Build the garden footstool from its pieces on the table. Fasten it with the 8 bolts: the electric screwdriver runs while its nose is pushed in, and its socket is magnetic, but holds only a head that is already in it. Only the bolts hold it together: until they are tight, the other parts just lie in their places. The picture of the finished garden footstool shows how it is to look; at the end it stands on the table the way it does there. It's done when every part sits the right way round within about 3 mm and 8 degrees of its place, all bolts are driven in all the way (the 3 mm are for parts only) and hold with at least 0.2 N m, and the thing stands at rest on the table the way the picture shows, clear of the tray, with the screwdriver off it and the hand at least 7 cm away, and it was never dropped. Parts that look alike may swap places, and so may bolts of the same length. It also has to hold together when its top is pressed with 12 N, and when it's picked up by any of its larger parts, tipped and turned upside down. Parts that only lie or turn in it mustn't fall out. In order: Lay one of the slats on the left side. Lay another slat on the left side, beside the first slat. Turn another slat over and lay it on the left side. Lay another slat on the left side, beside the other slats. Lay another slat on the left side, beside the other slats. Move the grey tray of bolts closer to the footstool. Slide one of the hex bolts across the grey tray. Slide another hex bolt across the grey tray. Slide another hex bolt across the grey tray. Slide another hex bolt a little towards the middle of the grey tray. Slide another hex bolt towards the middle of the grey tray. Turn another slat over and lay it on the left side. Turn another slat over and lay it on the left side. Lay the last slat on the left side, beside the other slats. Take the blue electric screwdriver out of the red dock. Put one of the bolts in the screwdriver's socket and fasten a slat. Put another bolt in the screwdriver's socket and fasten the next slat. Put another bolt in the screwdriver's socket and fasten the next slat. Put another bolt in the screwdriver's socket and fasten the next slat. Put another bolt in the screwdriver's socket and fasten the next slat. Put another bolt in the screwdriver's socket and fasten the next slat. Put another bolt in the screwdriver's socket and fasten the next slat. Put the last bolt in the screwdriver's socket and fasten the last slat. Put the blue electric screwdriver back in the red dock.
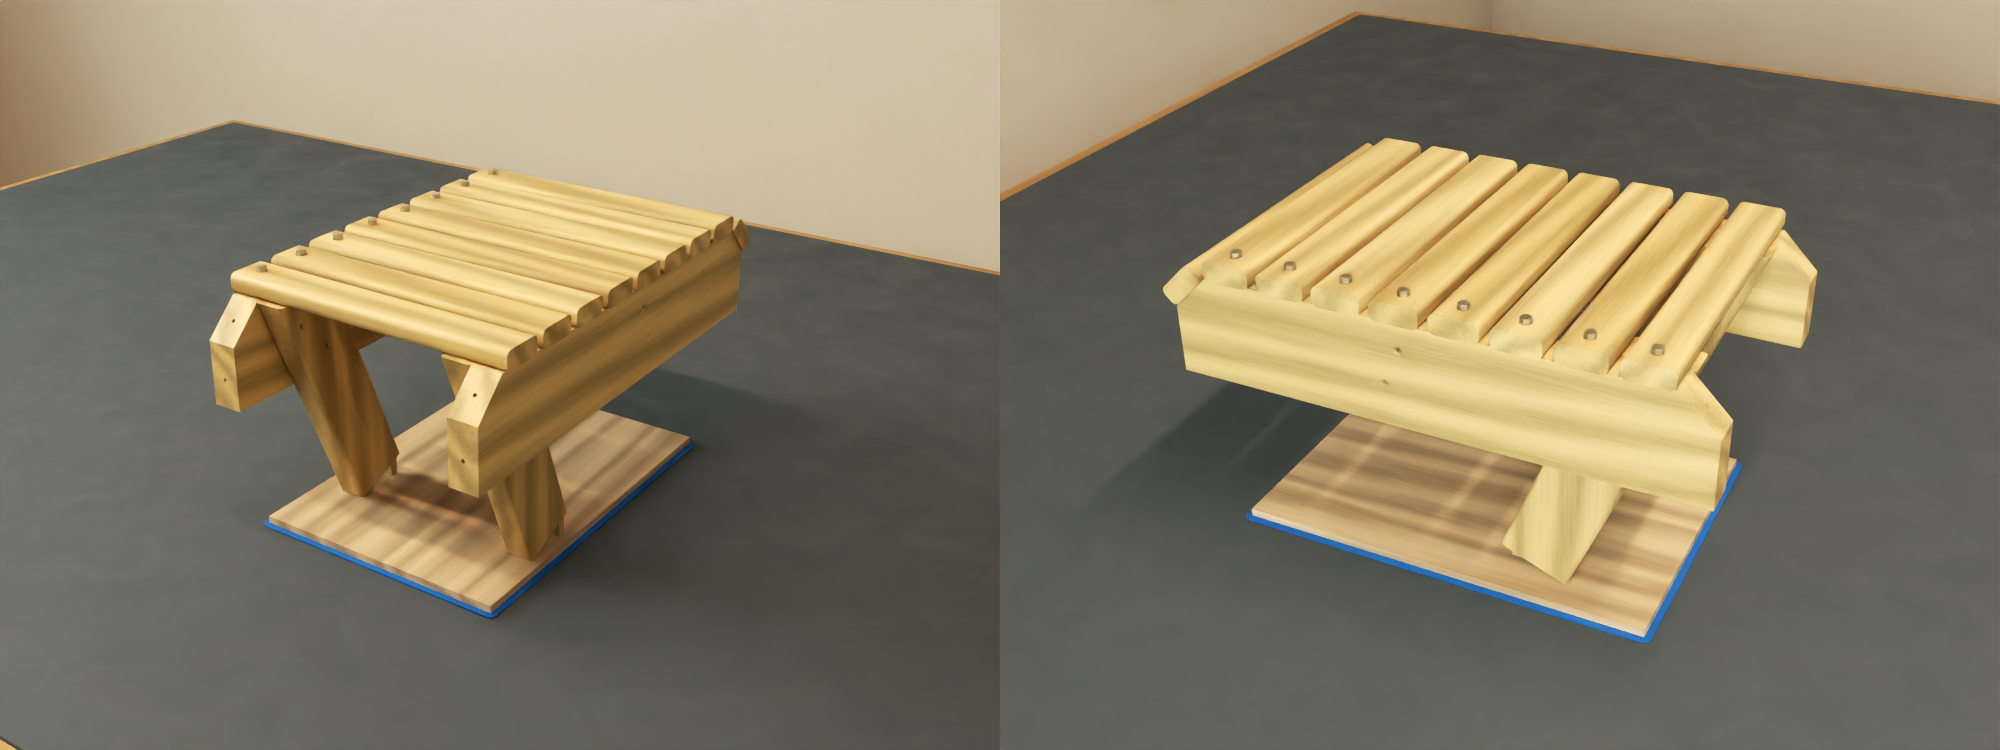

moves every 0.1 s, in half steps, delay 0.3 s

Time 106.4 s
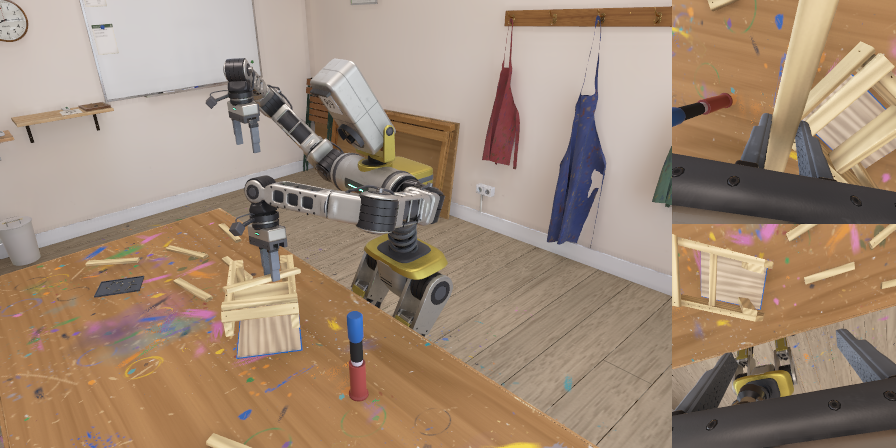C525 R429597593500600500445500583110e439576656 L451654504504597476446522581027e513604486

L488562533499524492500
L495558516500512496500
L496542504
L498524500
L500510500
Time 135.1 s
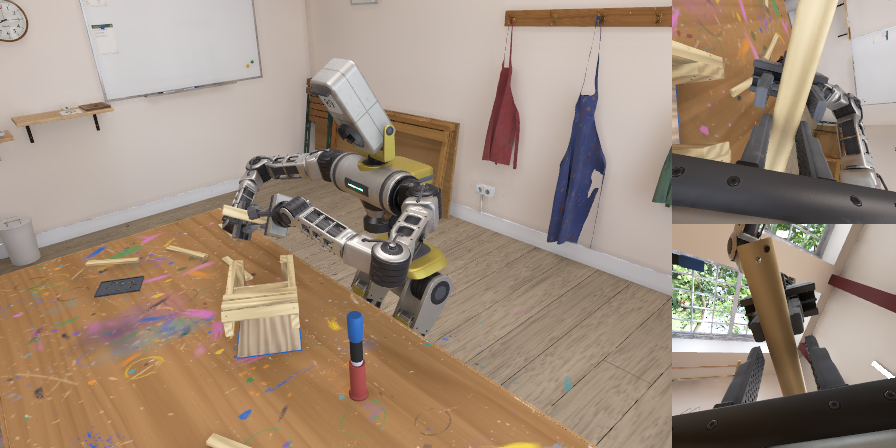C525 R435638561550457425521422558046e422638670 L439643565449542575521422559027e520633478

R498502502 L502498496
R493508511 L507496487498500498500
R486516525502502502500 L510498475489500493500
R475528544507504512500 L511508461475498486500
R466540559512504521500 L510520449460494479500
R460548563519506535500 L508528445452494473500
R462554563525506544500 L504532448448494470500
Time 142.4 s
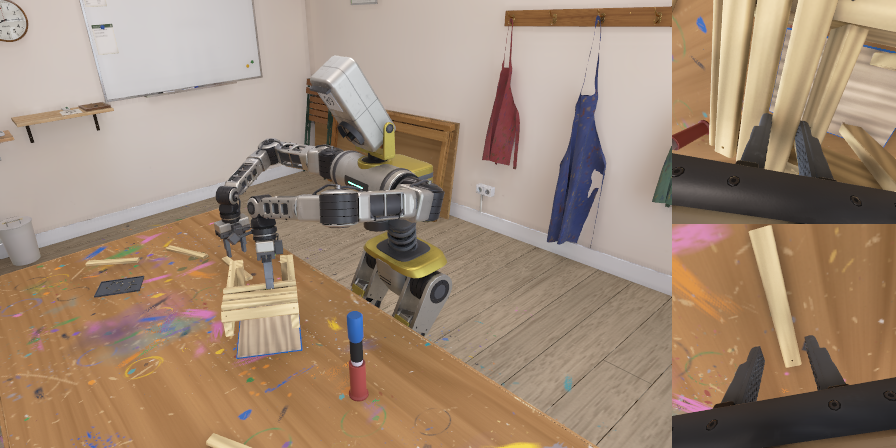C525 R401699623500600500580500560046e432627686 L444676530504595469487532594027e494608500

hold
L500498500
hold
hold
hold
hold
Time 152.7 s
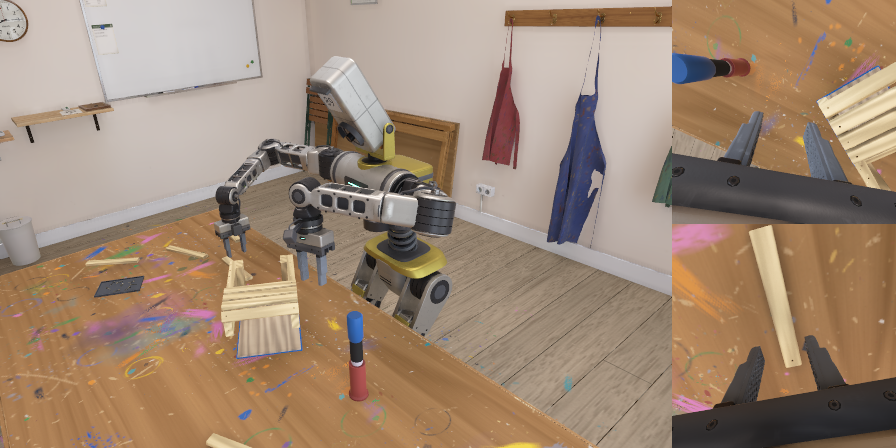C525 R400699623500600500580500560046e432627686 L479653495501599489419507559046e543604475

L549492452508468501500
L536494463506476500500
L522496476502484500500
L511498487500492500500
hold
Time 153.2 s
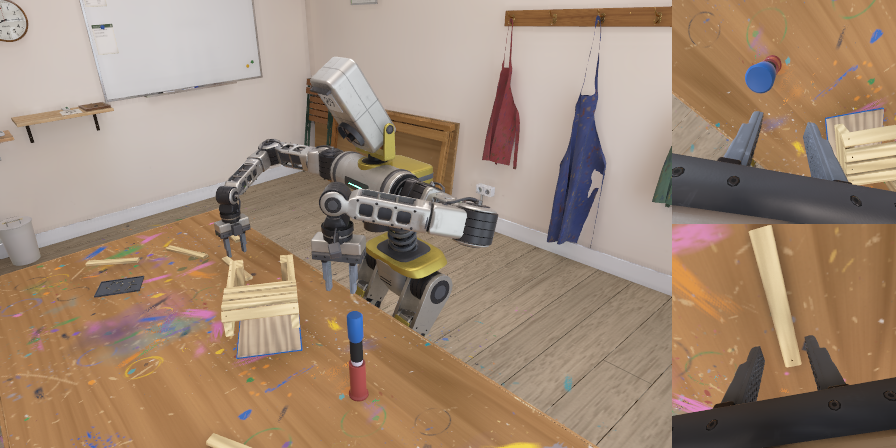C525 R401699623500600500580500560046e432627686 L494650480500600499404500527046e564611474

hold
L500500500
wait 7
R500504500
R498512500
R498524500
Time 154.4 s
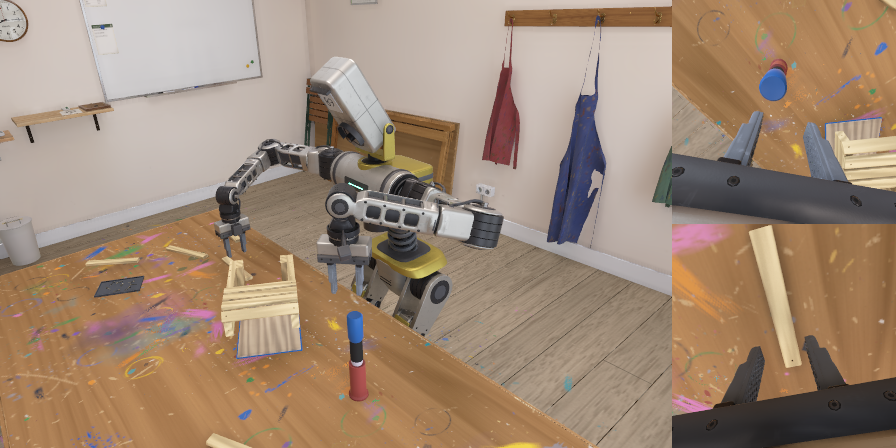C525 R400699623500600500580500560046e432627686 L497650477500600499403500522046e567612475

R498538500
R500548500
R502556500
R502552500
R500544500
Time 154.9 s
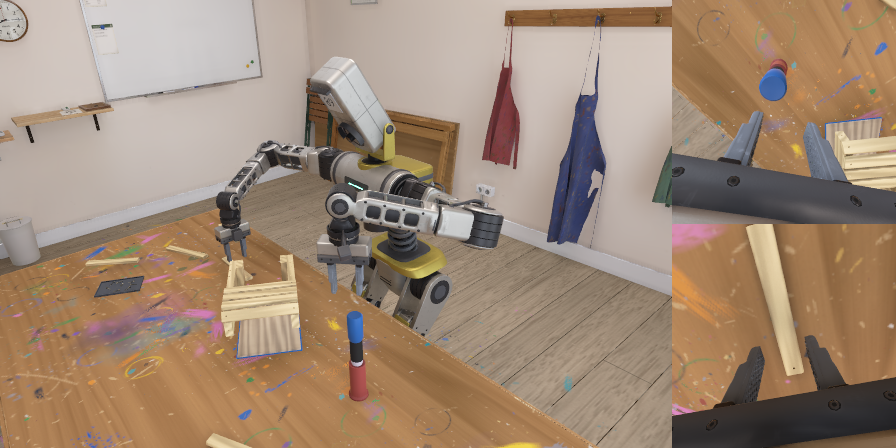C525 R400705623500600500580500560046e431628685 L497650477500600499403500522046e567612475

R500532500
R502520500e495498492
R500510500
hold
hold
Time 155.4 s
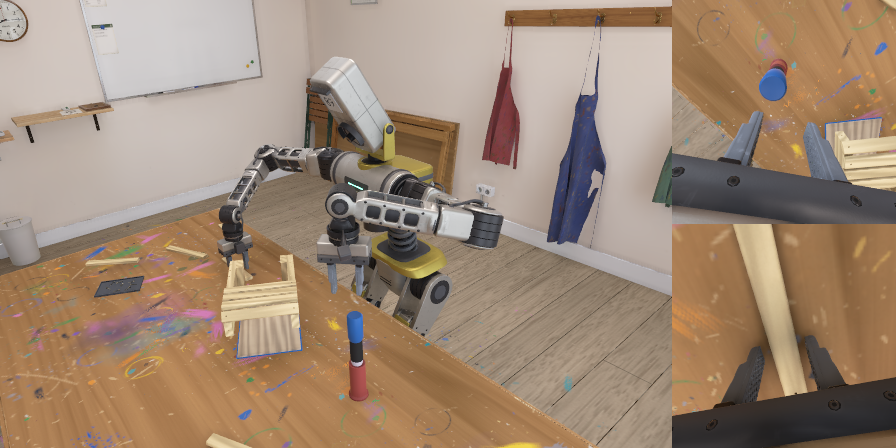C525 R401717623500600500580500560046e429632682 L497650477500600499403500522046e567612475

L500500500
R500498500500500500460
R500500500500500500460
R500500500500500500472
hold
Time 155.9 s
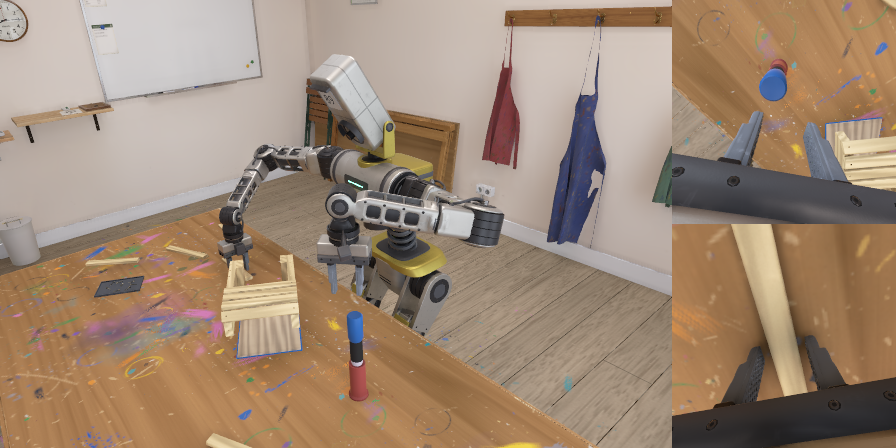C525 R400718623500600500580500560043e428631682 L497650477500600499403500522046e567611475

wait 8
R500498500
R500488500
R500474502
R500450500
R502426498
R505408492500496500500
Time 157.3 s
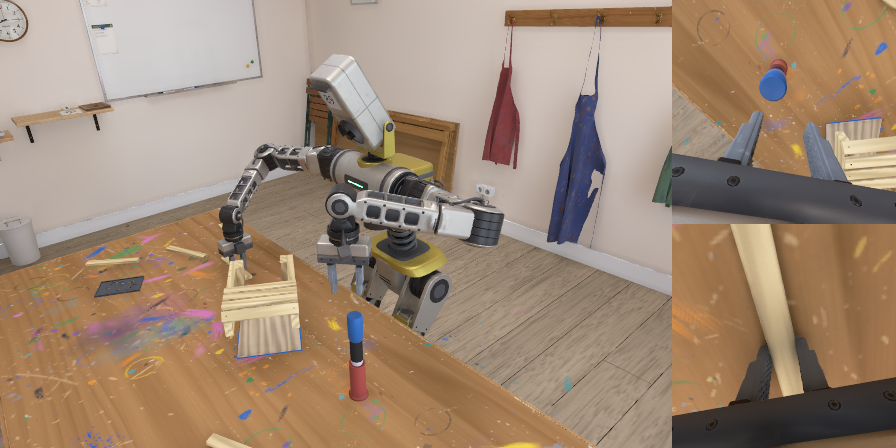C525 R400716623500600500580500560027e429631682 L497650477500600499403500522046e567611475

R507400485498494500500
R510398477498492498500
R514400471498490498500
R519404459496486498500
R525408450496482498500
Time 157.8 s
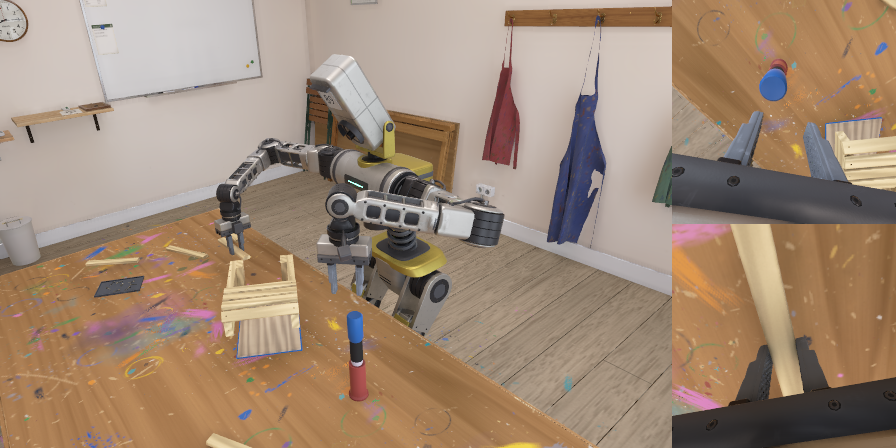C525 R402694621500600499578501562027e432627686 L497650477500600499403500522046e567611475

R530414440494480500500e478470466
R531420432494476500500
R535430427492474501500
R539440423492472501500
R542450417490470501500
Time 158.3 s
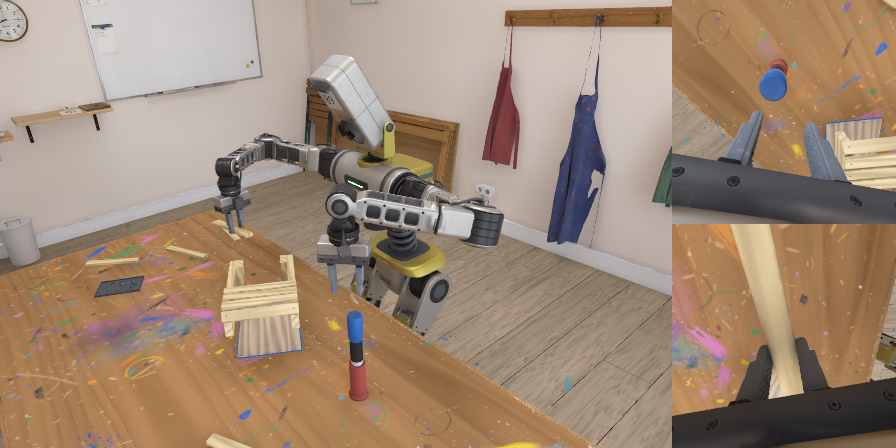C525 R408669608500600495568504574027e428621681 L497650477500600499403500522046e567611475

R544458411490470501500e475470436
R546466407490468503500
R547474404488468503500
R547484404488466503500
R547492404488466503500
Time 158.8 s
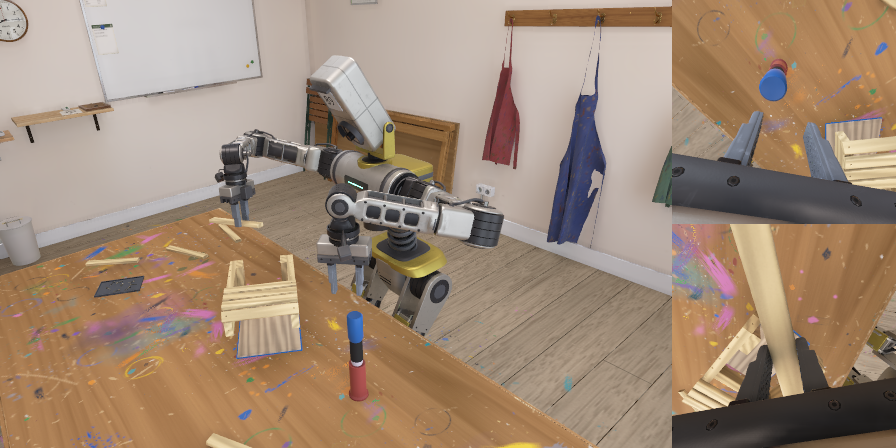C525 R419655586502599488545510589027e421613666 L497650477500600499403500522046e567611475

R548500406488468505500e491488422
R548506408488468507500
R548518408488468507500
R546530409488468507500
R540546417488472507500
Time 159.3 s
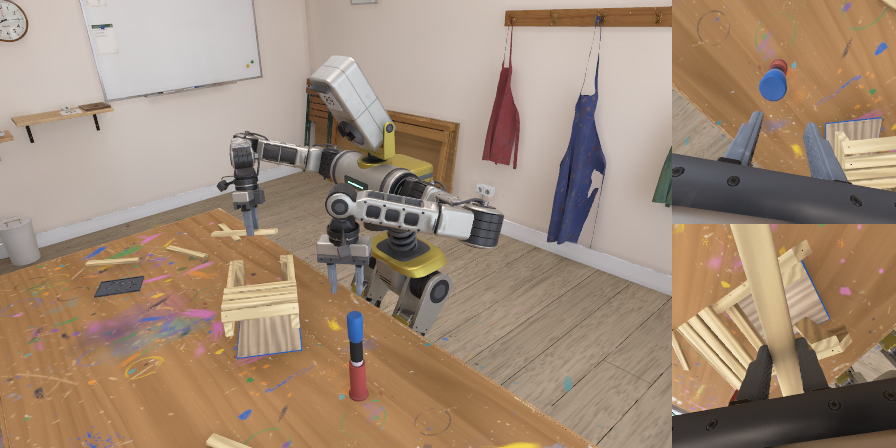C525 R432652561504598479516520597027e417609645 L497650477500600499403500522046e567611475

R531560432490478505500
R521566456494486502500
R510560477496492502500e501524482
R502546494
R498528500
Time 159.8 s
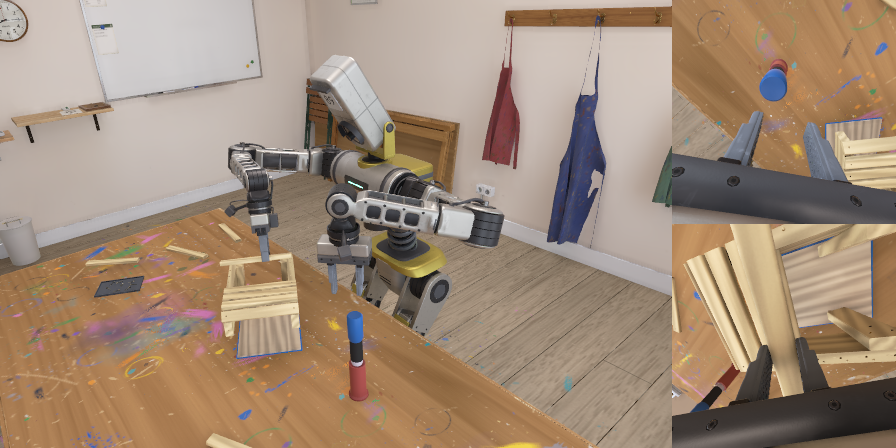C525 R442663540505596472490529595027e417613625 L497650477500600499403500522046e567611475

R498514502
hold
hold
hold
hold
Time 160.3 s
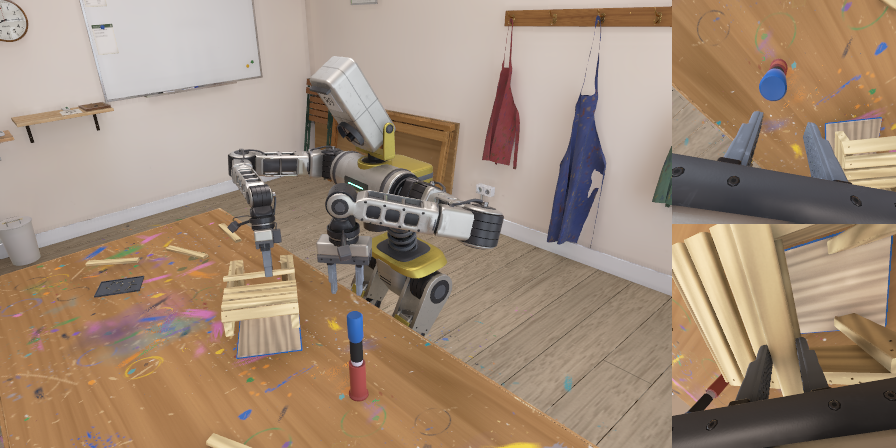C525 R443672538505595470488530595027e417618622 L497650477500600499403500522046e567612475

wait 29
R500502500
R500504500498500500500
R500508500496500500500
R500512500494500498500
R500514500494502498500
R500514502494502500500
R500512502496500500500
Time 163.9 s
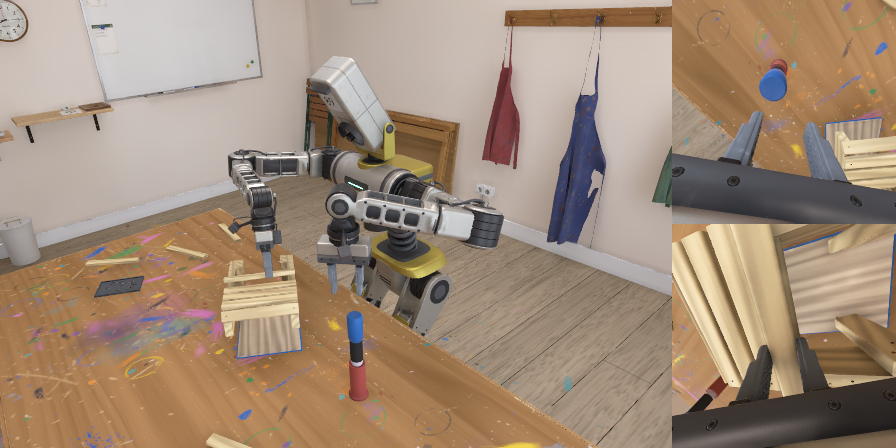C525 R443673538505595468488532594027e416619623 L497650477500600499403500522046e567612475

R498508500
R498504498498500500500
R500504500
hold
R500504500
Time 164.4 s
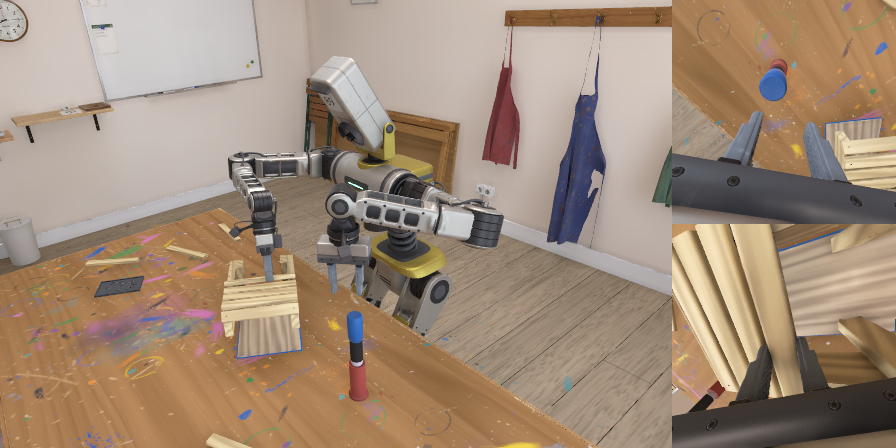C525 R443676538505594465488535593027e416621625 L497650477500600499403500522046e567612475

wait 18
R500502500502500498500
R500502498
R500502498502500498500
hold
hold
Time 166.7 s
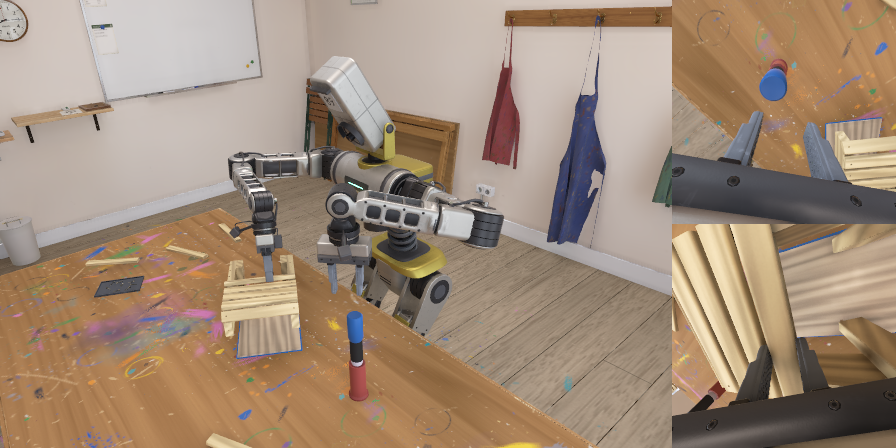C525 R443676538505593465488536593027e416621625 L497650477500600499403500522046e567612475

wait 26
R500502498500500500500
hold
hold
hold
hold
hold
hold
hold
hold
hold
R500500498498500500514
R500500498498500500510
R500500500500500500500
hold
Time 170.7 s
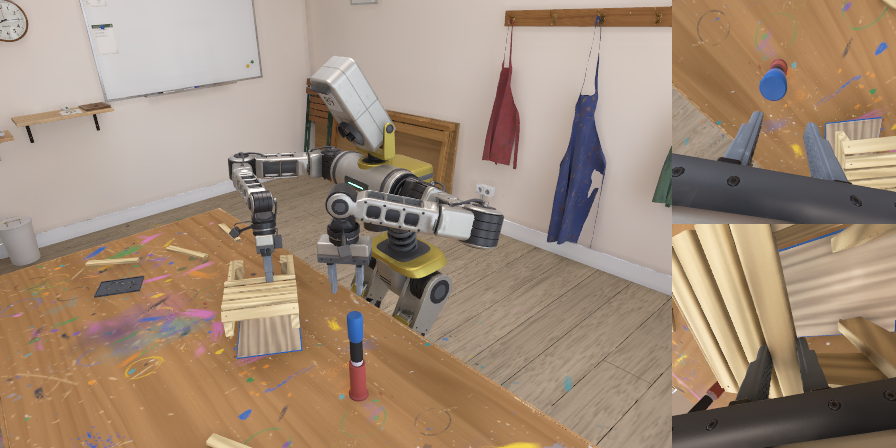C525 R443677538505594466488535593027e416621625 L497650477500600499403500522046e567612475

R500498500
hold
hold
hold
hold
hold
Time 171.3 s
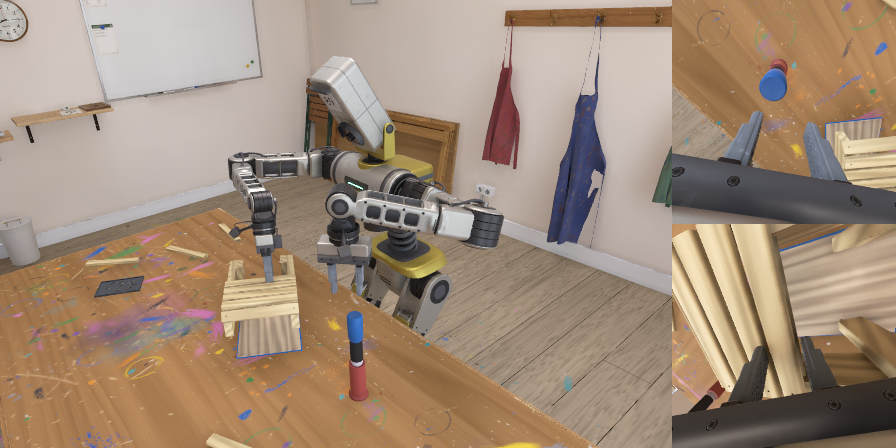C525 R443676538505594465488535593037e416621625 L497650477500600499403500522046e567612475

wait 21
R500498500
R496486498
R486474497504500500463
R462468495516500503500
R433470491526498504500
R415480488532498504500
R409492488534500504500
R421502490530500504500
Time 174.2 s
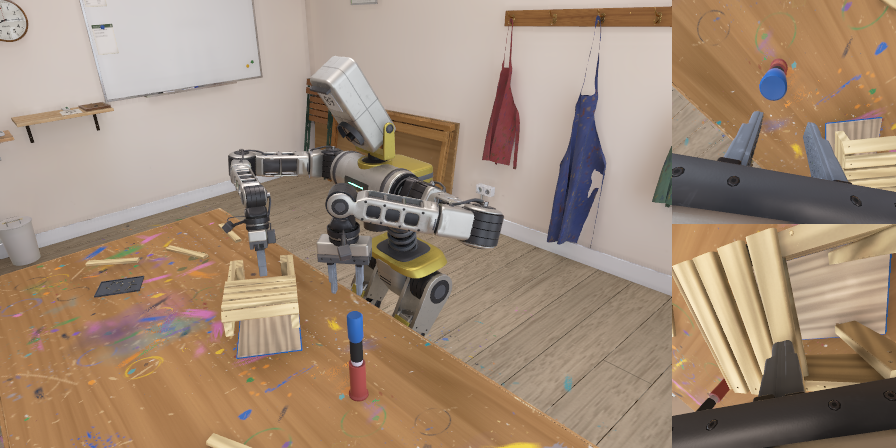C525 R437671537504596473488528595000e416618623 L497650477500600499403500522046e567612475

R441508490522500504500
R464512495514500505500
R482512497
R494508498502500502500
R498504500
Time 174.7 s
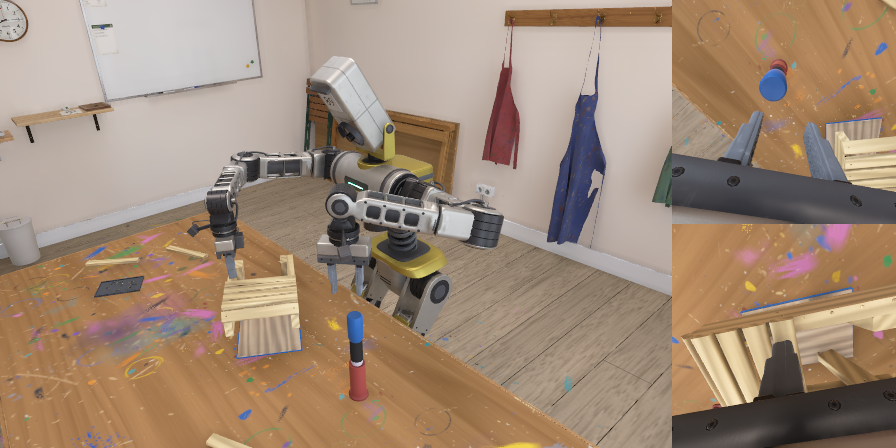C525 R418670534502600498487502599000e422616608 L497650477500600499403500522046e567612475

hold
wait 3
R500502500
R500504500
R500508500
R502512500
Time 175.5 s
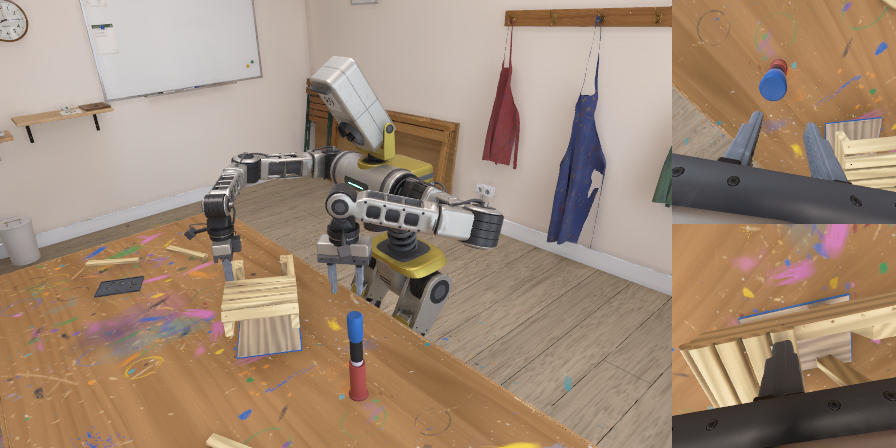C525 R416672534500600500487500599000e423616606 L497650477500600499403500522046e567612475

R502514500
R500512500
R500508500
R500506500
hold
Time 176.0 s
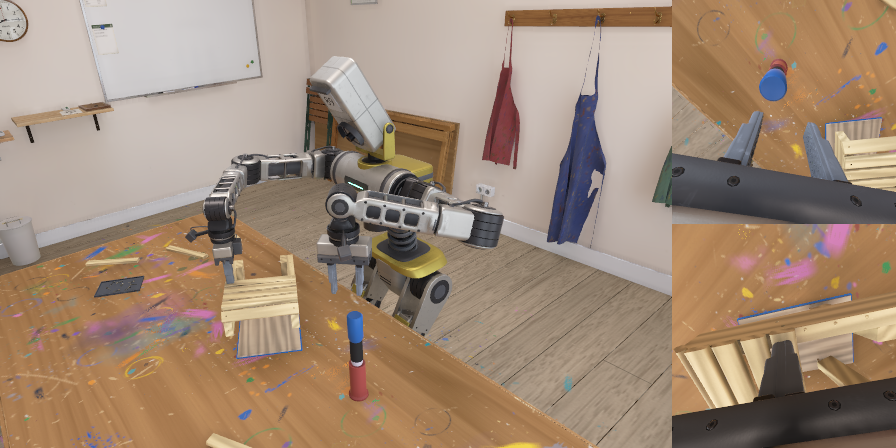C525 R417674534500600500487500599000e422618606 L497650477500600499403500522046e567612475

hold
R500506502
hold
R500506504
hold
R500502504
R500498502
R500492502
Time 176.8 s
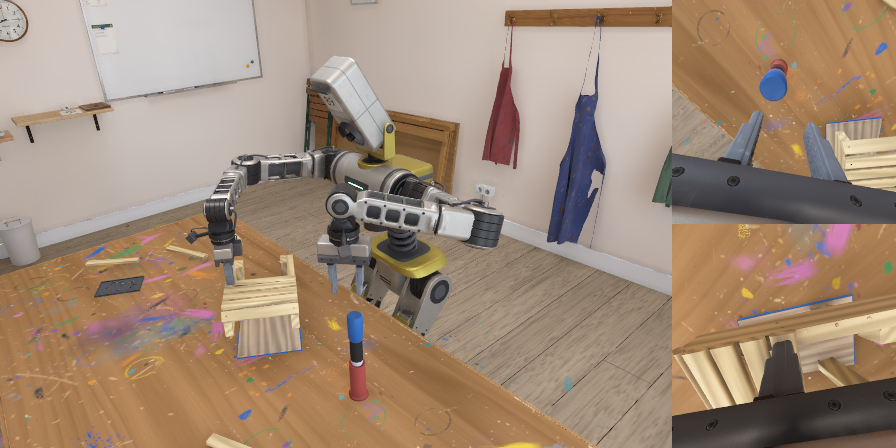C525 R417675534500600500487500599000e422618606 L497650477500600499403500522046e567612475

R500484500
R500484500
R500490500
R500494498
hold
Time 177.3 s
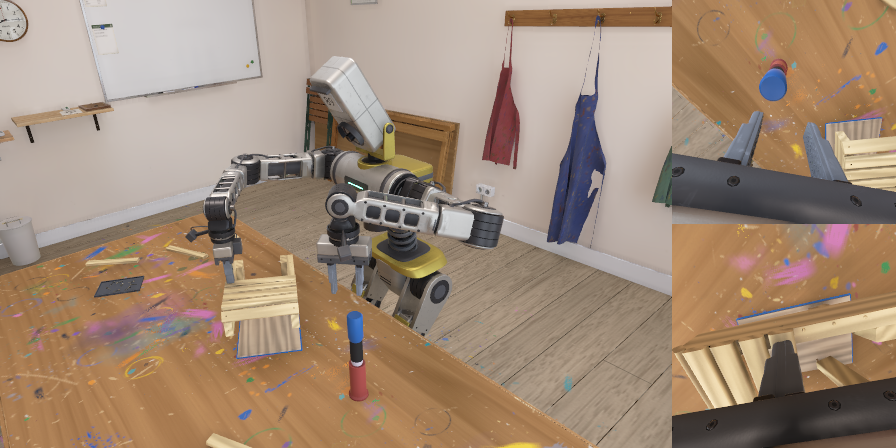C525 R417673535500600500487500599000e422617607 L497650477500600499403500522046e567612475

hold
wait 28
R500498502
R500488502
R498472506500502500500
R494454528500512500500
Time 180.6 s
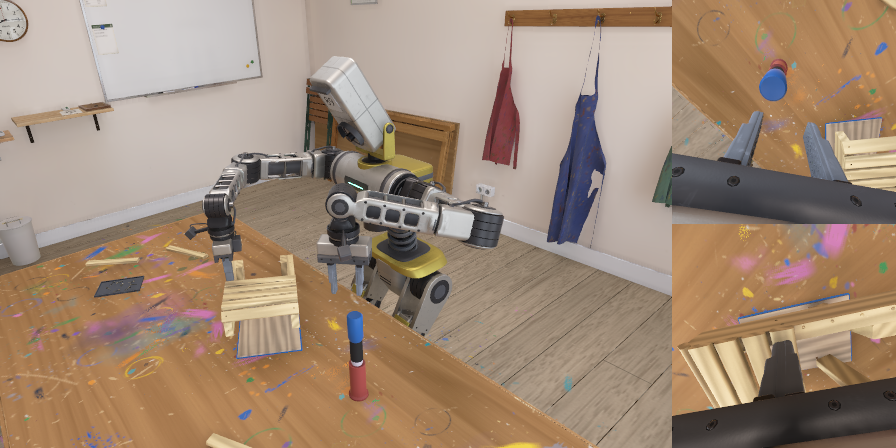C525 R417671534500600500487500599000e422616606 L497650477500600499403500522046e567612475

R492444555500524500500
R491450577500534500500e479466576
R490462589500540500500
R487470599502542498500
R485474603502544498500
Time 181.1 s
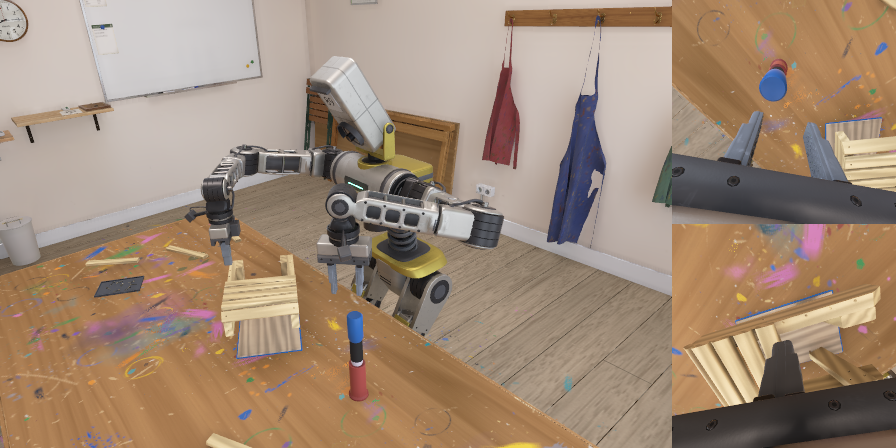C525 R415661542500600500499500600000e421612612 L497650477500600499403500522046e567612475

R488480607502546500500
R490484607500546500500
R487486605500546500500
R483488603502546498500e517500595
R481490606502546498500
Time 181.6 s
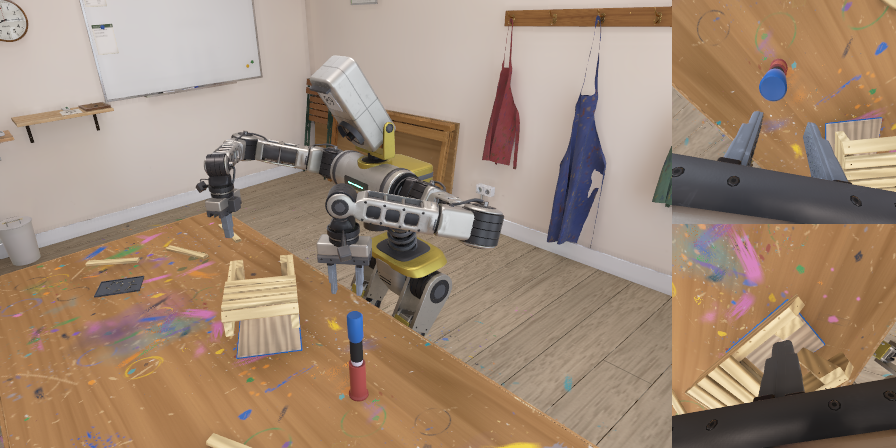C525 R412654569500600500538500592000e417607638 L497650477500600499403500522046e567612475

R482490608502546500500
R485492603502544500500
R491496593502540500500
R491498577502534500500
R492498563500526500500
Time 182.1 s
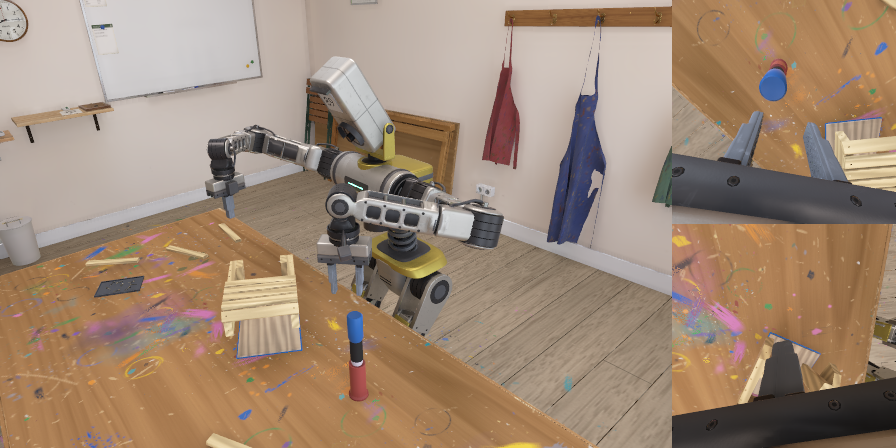C525 R408651598500600500573500568000e421609665 L497650477500600499403500522046e567612475

R493498543500518500500
R496498524502512500500
R497498510
hold
hold
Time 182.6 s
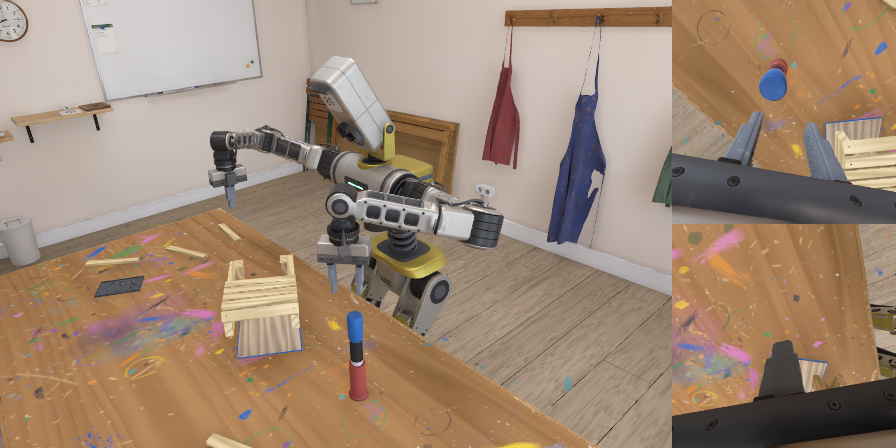C525 R406650614500600500588500548000e428614680 L497650477500600499403500522046e567612475

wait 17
R502502494500498500500
R505504484500492500500
R507508463500484500500e486486477
R512514437500474500500
R514520415500466500500
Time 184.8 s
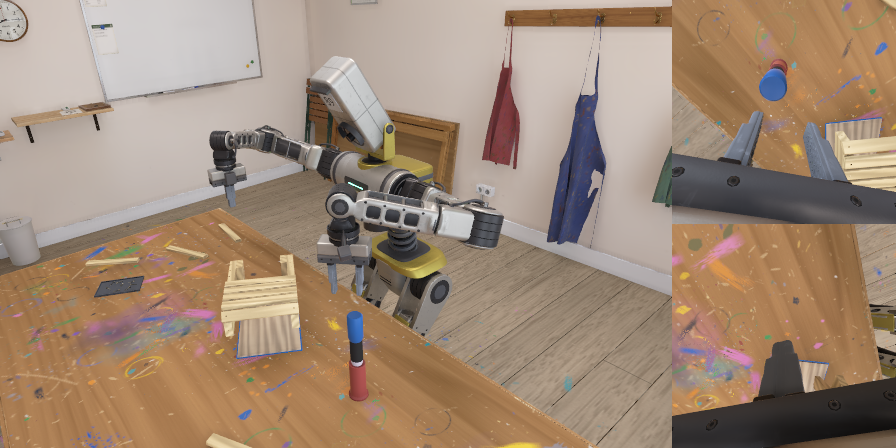C525 R406650615500600500588500547000e429614680 L497650477500600499403500522046e567612475

R517524405498460500500
R517524403498458500500
R519524400500458500500e474488414
R517524399500460500500
R515522401498460500500
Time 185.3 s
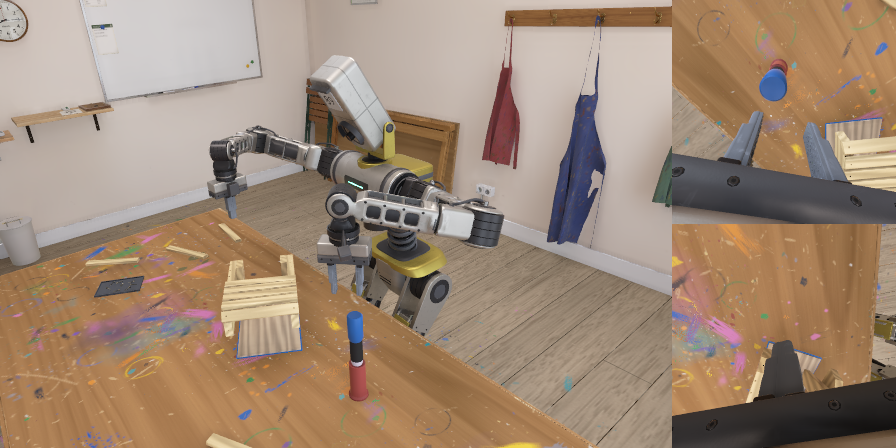C525 R409655597500600501574499568000e422611667 L497650477500600499403500522046e567611475

R513522401498458500500
R513524401498458500500
R515524399498458500500
R515522403498458500500
R513522407498460500500
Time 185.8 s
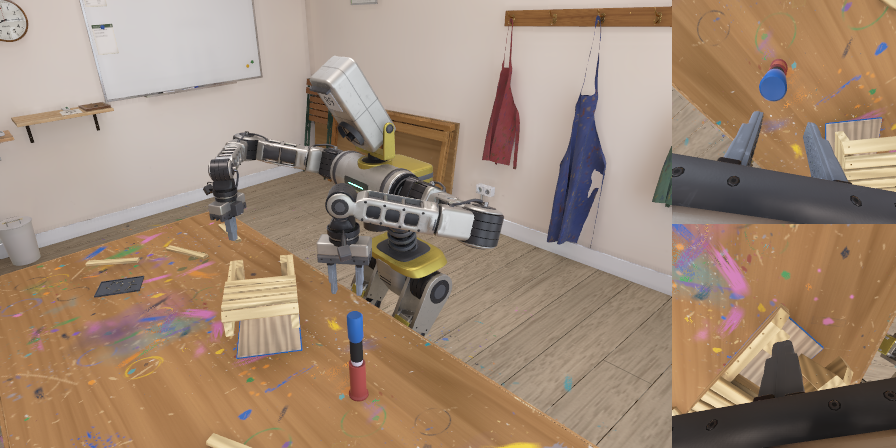C525 R413661571500600501542499591000e416610642 L497650477500600499403500522046e567612475

R510524411498462500500
R510526421500466500500
R509524435500472500500
R507518453498482502500
R504514474498490502500
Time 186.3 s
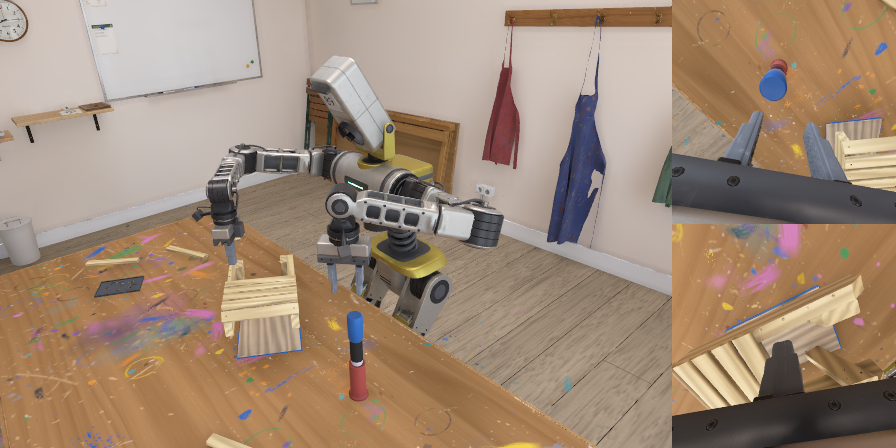C525 R417667545501600500506500600000e419614617 L497650477500600499403500522046e567612475

R501510490498494500500
hold
R498500500500500500500
R500500500
hold
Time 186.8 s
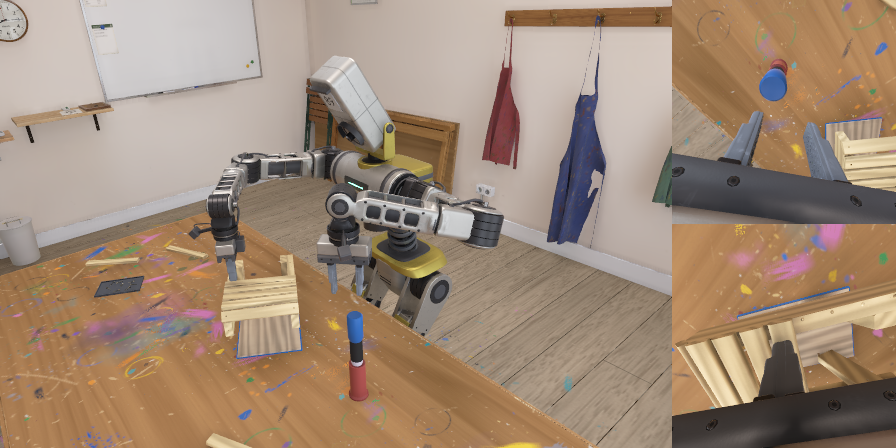C525 R419672534501600500490500599000e422617606 L497650477500600499403500522046e567612475

hold
hold
R500502500
R500506500
R498510500
R498512500e500498500
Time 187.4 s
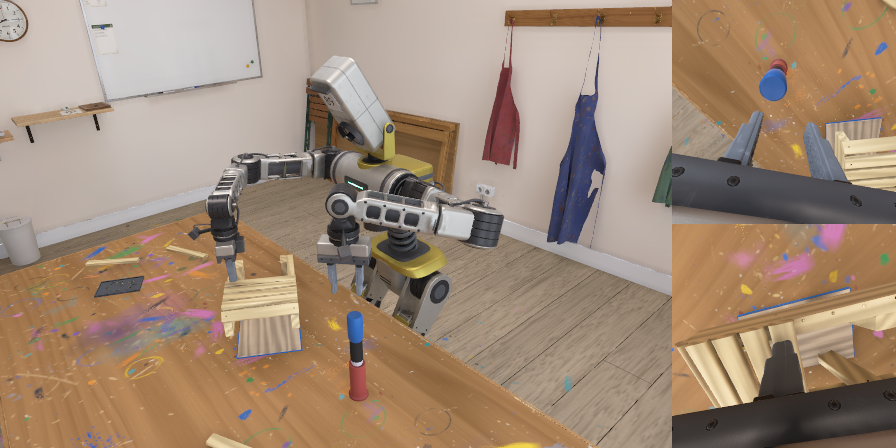C525 R419672534501600500490500599000e422617606 L497650477500600499403500522046e567612475

R498512502
R500510502
R500508500
R500508500
R500508502
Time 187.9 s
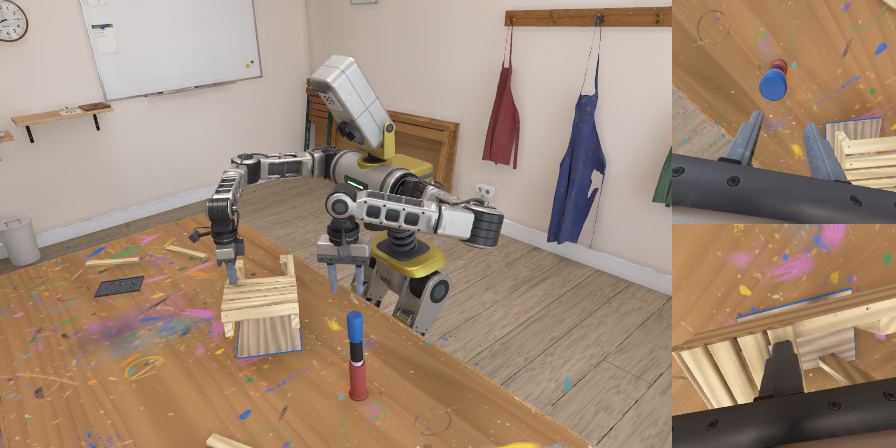C525 R418675534501600500490500599000e422617606 L497650477500600499403500522046e567611475

R500508504
R500508506
R501508508
R499508512
R499508514
R499508514
